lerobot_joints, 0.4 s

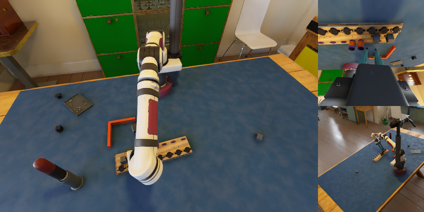R joints 12 68 46 -55 121 -52, 413 -141 91, -55 -11 -83, 3 -99 11, 20. Camera 654 -95 614, -63 9 -77, 18 98 -3
{"j1.pos": 11.7, "j2.pos": 67.6, "j3.pos": 45.9, "j4.pos": -54.6, "j5.pos": 121.3, "j6.pos": -51.6, "grip.pos": 24}

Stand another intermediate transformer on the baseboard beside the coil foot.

{"j1.pos": 10.2, "j2.pos": 77.9, "j3.pos": 32.3, "j4.pos": -60.0, "j5.pos": 134.9, "j6.pos": -65.1, "grip.pos": 0}
